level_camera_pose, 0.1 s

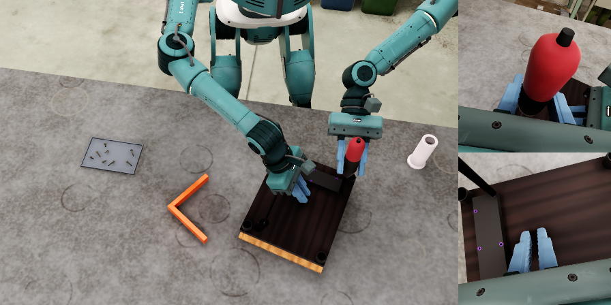R 184 1004 523, 50 83 -23, -42 -1 -91, 11. L 270 878 520, -10 49 -86, -99 2 13, 34. Base. Camera 1830, 0 84 54, 100 0 0
R546751381550583477458499409011 L568720380490549414401502513034 B500500500

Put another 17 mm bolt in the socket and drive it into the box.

R546753381549584477459500409011 L568722379489550414401500513010
